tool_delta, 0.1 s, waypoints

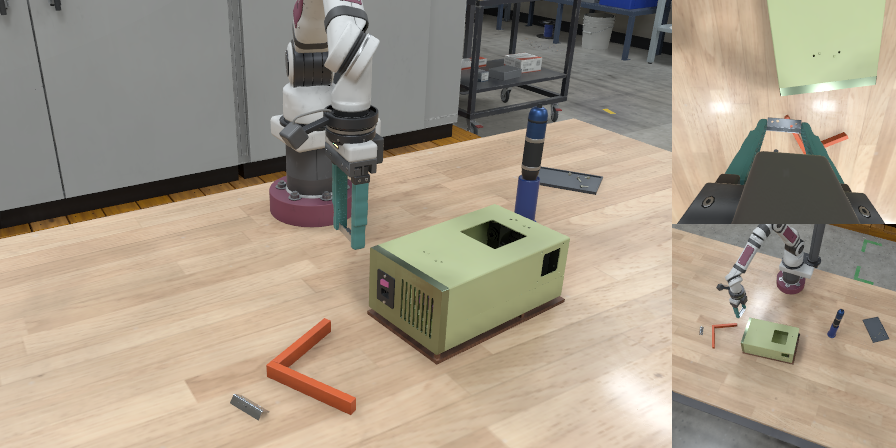R 17 429 857, -1 100 3, 39 4 -92, 49. Camera 583, 0 44 90, 100 0 0

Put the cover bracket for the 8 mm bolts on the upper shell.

R536513494499501492492
